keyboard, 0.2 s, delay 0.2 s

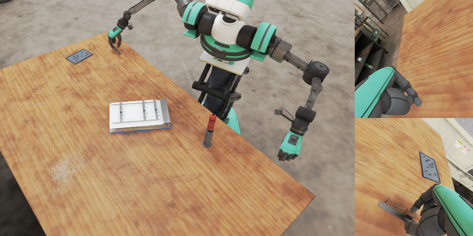R -357 1090 1637, 1 100 1, -88 1 -47, 10, tips 15 29 125, 15 65 125, 6 44 74, -10 40 66, -21 39 60. L 511 992 694, 0 100 0, 49 1 87, 0, tips 10 -56 118, 20 -37 118, 6 -45 63, -10 -43 56, -21 -42 51. Base. Camera 1115, 4 74 67, 100 -6 0

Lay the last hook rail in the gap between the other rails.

R> f1
